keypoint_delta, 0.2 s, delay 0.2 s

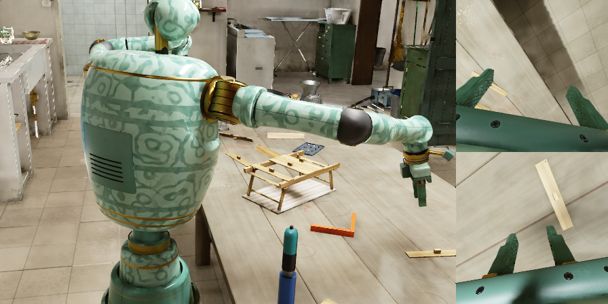R 573 599 1313, 23 97 2, -11 5 -99, 44. L -176 450 1905, 0 100 0, -83 0 56, 110. Base. Camera 1507, 1 34 94, 100 -2 0

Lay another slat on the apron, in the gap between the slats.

R545537445504498501527492501 L500500500 B500500500
